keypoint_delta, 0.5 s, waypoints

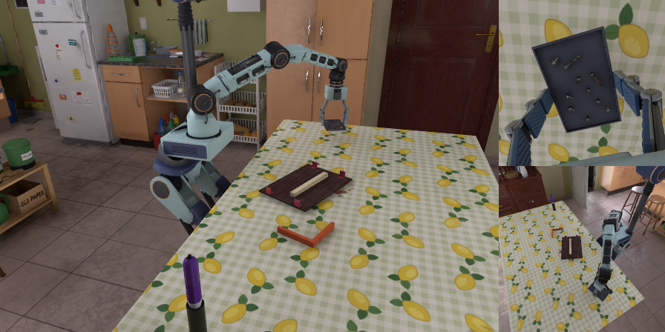R 399 644 1815, 0 100 0, 100 0 0, 95. Base. Camera 726, -1 43 90, 100 3 0

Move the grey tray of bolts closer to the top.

R500497500509499500490500499 B504482500
